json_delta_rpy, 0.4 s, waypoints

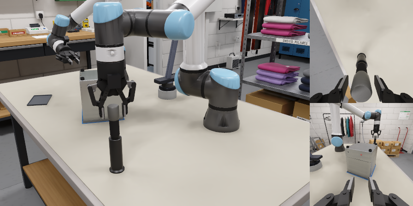R 381 -307 957, 0 96 -28, 100 0 1, 30. L 578 434 962, 0 0 -100, -94 35 0, 55. Camera 964 1124 1275, -58 -74 -35, -79 62 0

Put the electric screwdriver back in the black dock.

{"right": {"position": {"x": 0.0, "y": 0.0, "z": 0.1}}, "left": {"position": {"x": -0.2, "y": -0.1, "z": 9.3}}}
